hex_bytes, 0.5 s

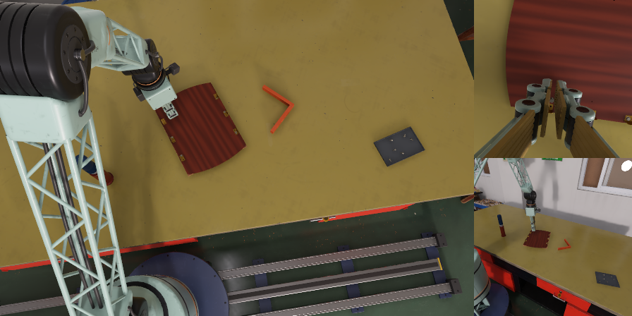R -231 1164 528, 7 100 1, 49 -3 -87, 6. Base. Camera 1235, -1 95 30, 100 1 0

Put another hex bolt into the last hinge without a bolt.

7427969008227B17EEFFF800800800
